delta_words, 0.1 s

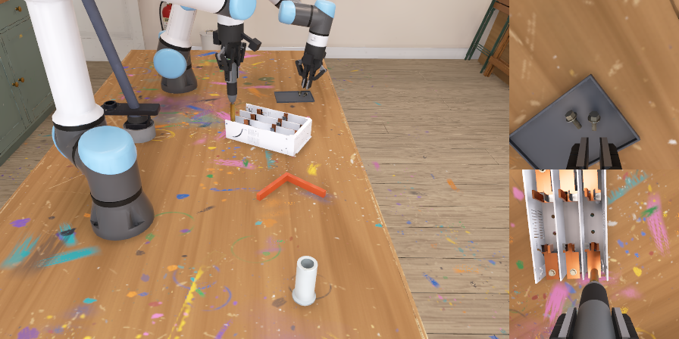R -68 457 1196, 0 100 1, -51 0 -86, 32. L 204 613 1499, -16 99 -4, 83 12 -55, 10. Camera 1437, 0 56 83, 100 0 0

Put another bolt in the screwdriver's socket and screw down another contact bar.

R left 1 down 6 near 1 tipaway 0 close 10
